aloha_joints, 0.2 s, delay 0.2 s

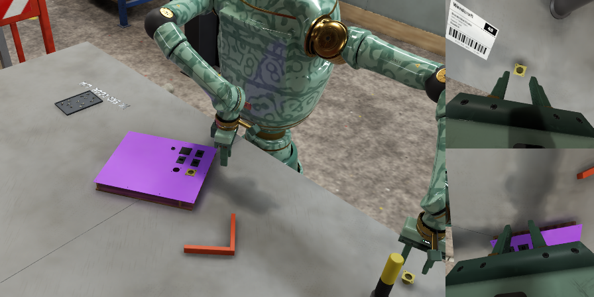R joints 102 -13 -116 89 -106 73 -41, 354 114 87, -1 1 -100, 85 52 0, 35. L joints 40 96 -69 73 126 -66 6, 284 695 70, 0 0 -100, 27 -96 0, 42. Torso joints 300. Base. Camera 1137 834 972, -57 -53 -63, -71 71 4
[0.700, 1.678, -1.204, 1.272, 2.207, -1.155, 0.104, 0.39, 1.788, -0.227, -2.032, 1.559, -1.842, 1.278, -0.719, 0.32, 0.300, 0.000, 0.000, 0.000]

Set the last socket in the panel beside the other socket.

[0.691, 1.650, -1.217, 1.237, 2.220, -1.133, 0.073, 0.41, 1.788, -0.227, -2.032, 1.558, -1.842, 1.278, -0.720, 0.32, 0.300, 0.000, 0.000, 0.000]
